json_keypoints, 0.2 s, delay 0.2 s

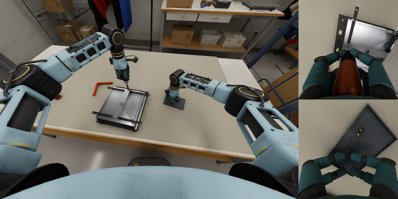R 549 -159 13, 0 -1 -100, -95 -32 0, 7, tips 19 -12 109, 19 12 109, -19 12 109, -19 -12 109. L 564 143 216, -1 -2 -100, -100 0 1, 7, tips 21 11 129, 19 -12 130, -19 -3 129, -19 7 130. Base. Head 0 55. Camera 127 0 619, 57 0 -82, 0 -100 0
{"right": {"points": [549.1, -158.5, 133.4, 561.9, -154.8, 13.4, 536.0, -163.7, 13.4], "thumb": [18.6, -11.6, 108.9], "index": [18.6, 12.0, 108.8], "middle": [-18.6, 12.0, 108.9], "ring": [-18.6, -11.8, 108.7]}, "left": {"points": [564.5, 144.5, 335.9, 550.3, 142.6, 216.0, 577.2, 142.7, 215.8], "thumb": [21.1, 10.7, 128.5], "index": [18.6, -12.4, 129.7], "middle": [-18.6, -3.3, 129.1], "ring": [-18.6, 6.5, 129.8]}, "base": [0.0, 0.0, 0.000], "head": [-0.001, 0.961]}

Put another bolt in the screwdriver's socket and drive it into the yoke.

{"right": {"points": [548.9, -158.6, 133.5, 561.9, -154.8, 13.5, 535.8, -163.7, 13.5], "thumb": [18.6, -11.7, 109.0], "middle": [-18.6, 12.2, 109.1], "ring": [-18.6, -12.0, 108.8]}, "left": {"points": [565.0, 144.7, 332.7, 554.3, 142.7, 212.8, 574.5, 142.7, 212.7], "thumb": [18.6, -5.1, 119.7], "index": [18.6, 16.0, 112.3], "middle": [-18.6, 23.9, 109.4], "ring": [-18.6, -23.5, 109.2]}, "base": [-0.1, -0.1, 0.000]}
